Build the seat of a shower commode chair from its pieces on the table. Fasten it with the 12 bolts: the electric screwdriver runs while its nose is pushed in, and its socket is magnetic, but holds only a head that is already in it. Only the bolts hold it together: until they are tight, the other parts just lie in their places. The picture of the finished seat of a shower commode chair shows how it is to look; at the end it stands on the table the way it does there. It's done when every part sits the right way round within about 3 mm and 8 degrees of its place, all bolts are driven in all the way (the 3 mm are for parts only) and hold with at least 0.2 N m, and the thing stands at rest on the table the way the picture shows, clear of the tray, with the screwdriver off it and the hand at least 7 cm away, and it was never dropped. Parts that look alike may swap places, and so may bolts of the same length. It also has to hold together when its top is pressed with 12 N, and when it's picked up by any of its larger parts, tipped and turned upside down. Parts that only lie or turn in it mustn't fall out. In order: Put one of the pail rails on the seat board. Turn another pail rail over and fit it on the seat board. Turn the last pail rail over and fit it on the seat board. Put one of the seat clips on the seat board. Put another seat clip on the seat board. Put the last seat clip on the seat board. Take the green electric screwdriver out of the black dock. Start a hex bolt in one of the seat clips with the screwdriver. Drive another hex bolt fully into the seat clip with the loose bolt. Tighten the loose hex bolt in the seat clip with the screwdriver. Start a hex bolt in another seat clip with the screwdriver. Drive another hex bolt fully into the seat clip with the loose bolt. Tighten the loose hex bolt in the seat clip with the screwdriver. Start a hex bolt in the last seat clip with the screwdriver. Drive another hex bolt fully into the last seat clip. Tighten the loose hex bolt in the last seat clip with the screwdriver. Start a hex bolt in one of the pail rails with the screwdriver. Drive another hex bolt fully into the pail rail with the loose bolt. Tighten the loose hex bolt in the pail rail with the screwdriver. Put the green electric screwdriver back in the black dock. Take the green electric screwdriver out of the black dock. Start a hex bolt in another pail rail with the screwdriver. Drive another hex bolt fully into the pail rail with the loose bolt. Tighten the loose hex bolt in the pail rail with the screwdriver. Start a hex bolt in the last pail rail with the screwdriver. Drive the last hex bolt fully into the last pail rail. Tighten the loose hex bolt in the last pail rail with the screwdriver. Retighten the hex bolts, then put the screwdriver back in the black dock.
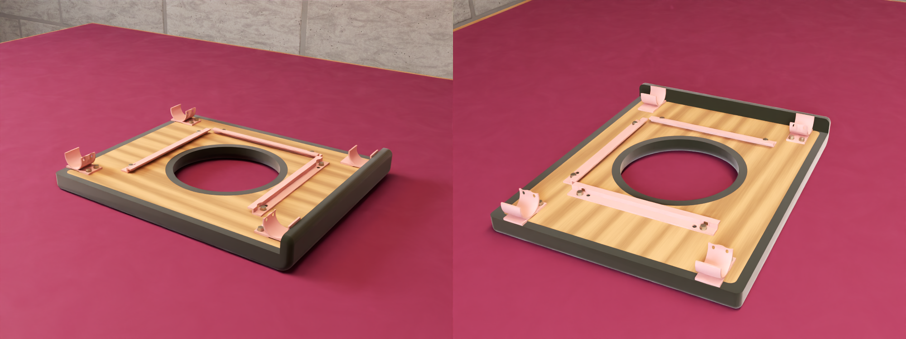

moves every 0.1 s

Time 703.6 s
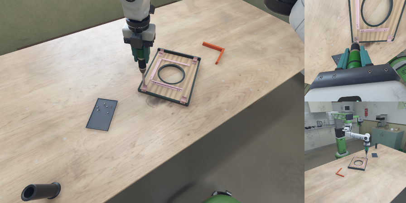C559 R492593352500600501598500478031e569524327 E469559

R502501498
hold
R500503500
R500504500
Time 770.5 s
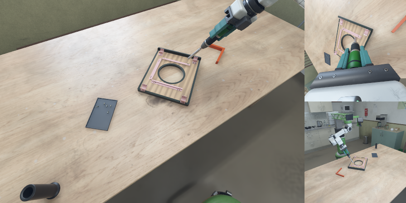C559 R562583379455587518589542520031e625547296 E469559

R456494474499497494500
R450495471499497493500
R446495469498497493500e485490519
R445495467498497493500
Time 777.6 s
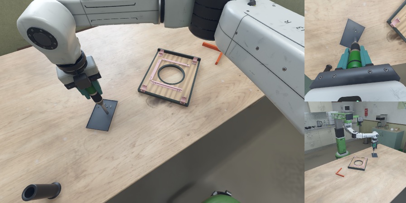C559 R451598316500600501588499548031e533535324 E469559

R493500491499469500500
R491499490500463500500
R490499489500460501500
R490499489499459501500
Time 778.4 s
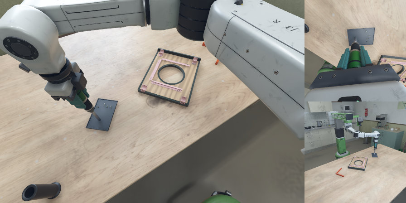C559 R444598308499600500496500600031e525534322 E469559

R491499489500459500500
R492499490499461500500
R493499491499465500500
R493499492500471501500
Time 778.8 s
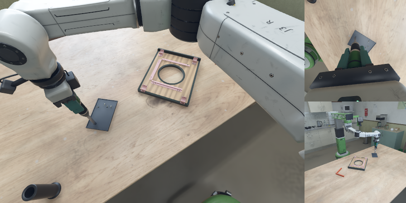C559 R440598304500600499443501582031e521533321 E469559

R494499495500481501500
R496500497500491500500
R495500497500497500500
R493499496500499500500
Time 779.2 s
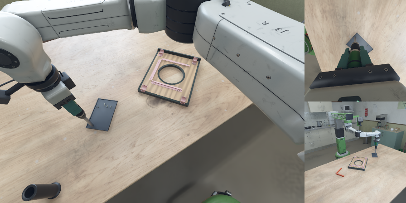C559 R438598302500600499428501570031e519533320 E469559

R492499497
R492499498
R494499498
R497498498
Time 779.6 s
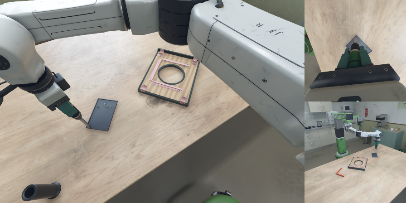C559 R434598301500600499428501570031e515533318 E469559

R500496500
R502492502
R504489505
R507488508e508498504
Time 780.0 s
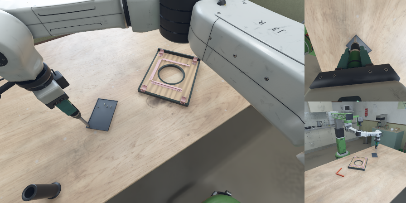C559 R435595302499600499428501570031e517532319 E469559

R507491508
R506494506
R503495503
hold
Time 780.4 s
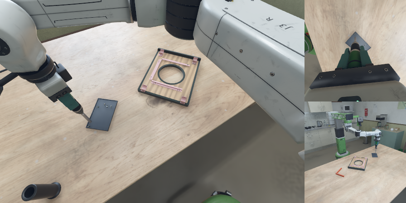C559 R437592304499600499428501570031e519531320 E469559

hold
hold
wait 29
R504499500500500502500
R509500501499500507500
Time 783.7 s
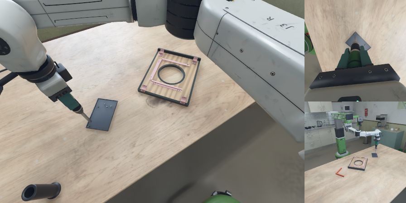C559 R438592304499600499428500570031e520531320 E469559

R519504503497500515500
R532508504496500523500
R540513504495501529500
R541516502494501532500
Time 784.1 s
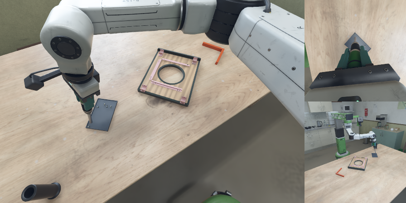C559 R450596306468595494432481571031e549542327 E469559

R539520501493500532500
R536526499493500533500e597562462
R532531499494500533500e584550453
R525529500495500527500
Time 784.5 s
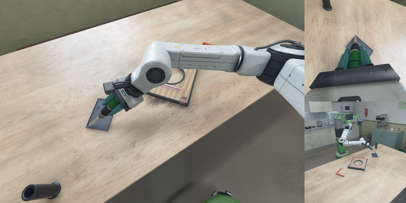C559 R465607306427567487447458574031e590567312 E469559

R517524501496501520500
R507516500498501511500
R502509500500500505500
R500505500
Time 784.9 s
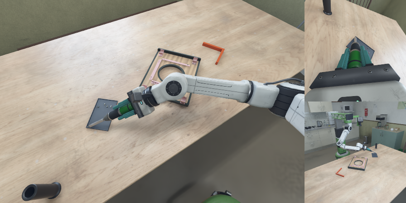C559 R469615306415551485457451576031e599582298 E469559

R500504500
R499501499
R498499499
R497499498499500500500
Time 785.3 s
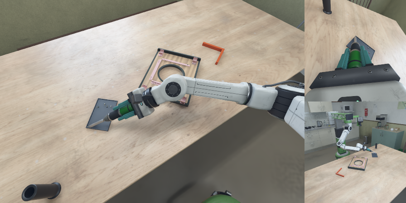C559 R468616306415551486457450576031e599582297 E469559

R496500498
R495500498498500500500
R496499498496501499500
R496499498490505498500
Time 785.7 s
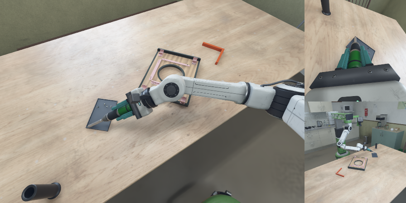C560 R466616304415551485458453577031e596582298 E469559

R497499498483510497500
R498500499475515497500
R498500499470518496500
R498500499468519496500
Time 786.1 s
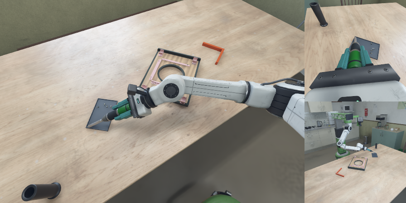C560 R466616304415551486474483595031e596581298 E469559

R498500498467519495500
R498500498467519495500
R498500498467519495500
R498500499467520495500
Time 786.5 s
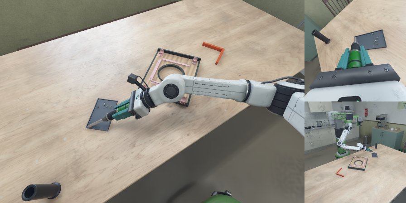C559 R467616306415552487504530595031e598581299 E469559

R497500498467520495500
R498500498467519496500
R498501499467519496500e498506496
R498501499466519495500
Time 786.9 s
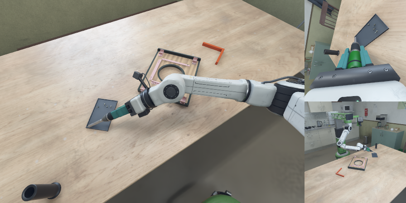C559 R467616306415552488532567567031e598581299 E469559

R498500499466519495500
R498500498467520495500e497505498
R498499498468519495500
R498499498470518496500
